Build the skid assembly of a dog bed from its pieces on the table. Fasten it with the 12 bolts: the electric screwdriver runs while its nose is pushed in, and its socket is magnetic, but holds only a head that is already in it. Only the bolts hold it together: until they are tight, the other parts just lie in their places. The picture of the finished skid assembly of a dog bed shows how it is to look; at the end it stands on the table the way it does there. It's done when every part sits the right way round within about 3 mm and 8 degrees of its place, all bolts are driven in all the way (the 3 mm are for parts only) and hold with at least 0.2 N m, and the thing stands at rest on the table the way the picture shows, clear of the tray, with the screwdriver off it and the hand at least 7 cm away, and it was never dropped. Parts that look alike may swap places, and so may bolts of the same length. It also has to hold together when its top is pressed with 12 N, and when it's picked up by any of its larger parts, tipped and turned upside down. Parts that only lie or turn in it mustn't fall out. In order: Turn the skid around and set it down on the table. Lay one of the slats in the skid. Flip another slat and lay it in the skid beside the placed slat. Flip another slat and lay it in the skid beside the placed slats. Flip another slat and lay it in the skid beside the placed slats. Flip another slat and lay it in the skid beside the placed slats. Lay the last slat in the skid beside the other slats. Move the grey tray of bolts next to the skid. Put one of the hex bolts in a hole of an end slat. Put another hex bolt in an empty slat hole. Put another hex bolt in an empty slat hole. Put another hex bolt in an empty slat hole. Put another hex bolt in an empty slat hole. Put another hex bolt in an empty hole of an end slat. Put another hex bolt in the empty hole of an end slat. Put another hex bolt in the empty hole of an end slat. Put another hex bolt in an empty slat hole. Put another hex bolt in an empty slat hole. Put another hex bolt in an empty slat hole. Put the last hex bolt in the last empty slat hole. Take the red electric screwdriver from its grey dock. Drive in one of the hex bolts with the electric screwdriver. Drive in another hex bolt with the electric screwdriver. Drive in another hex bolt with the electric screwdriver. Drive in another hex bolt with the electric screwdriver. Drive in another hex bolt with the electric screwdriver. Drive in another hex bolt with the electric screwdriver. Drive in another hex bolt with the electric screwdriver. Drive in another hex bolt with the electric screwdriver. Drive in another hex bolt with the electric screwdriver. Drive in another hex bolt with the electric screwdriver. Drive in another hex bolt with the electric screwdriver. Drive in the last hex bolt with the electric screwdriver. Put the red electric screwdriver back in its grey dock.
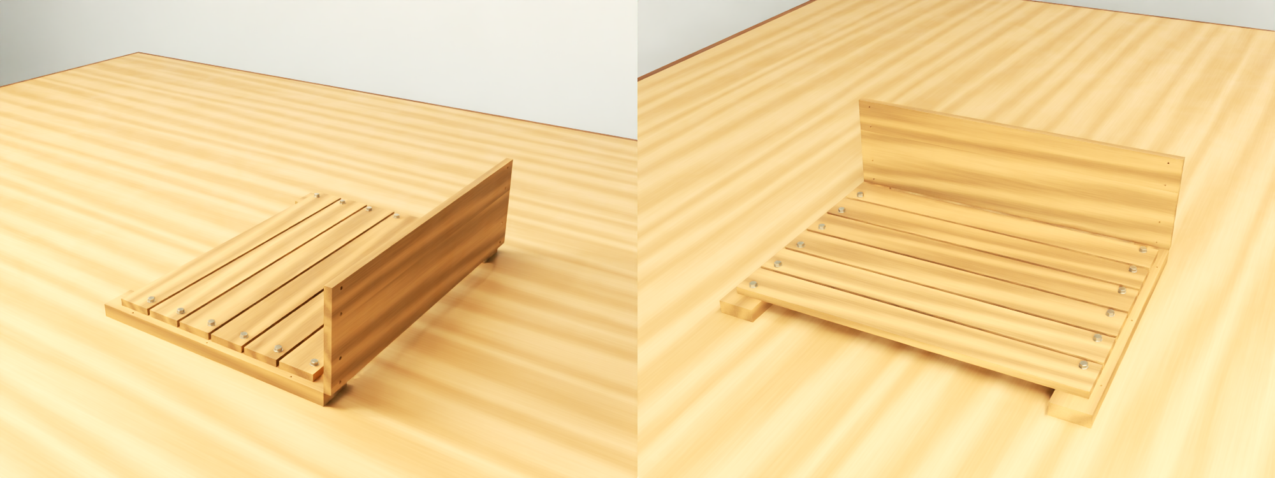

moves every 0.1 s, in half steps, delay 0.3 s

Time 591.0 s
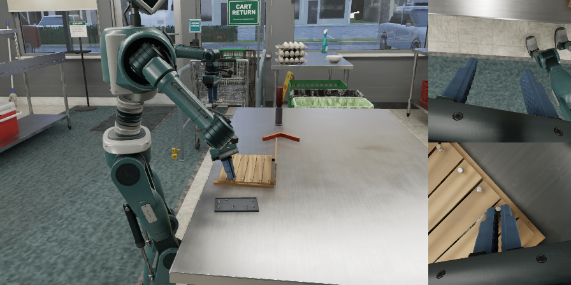C518 R510651600526592472435496424006e498587541 L492603718500600500471500404056e425541752

hold
hold
hold
hold
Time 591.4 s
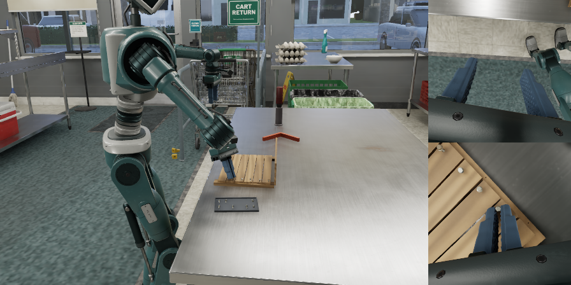C518 R510651600527592472435496424006e498587541 L492603718500600500471500404056e425541752

hold
hold
hold
hold
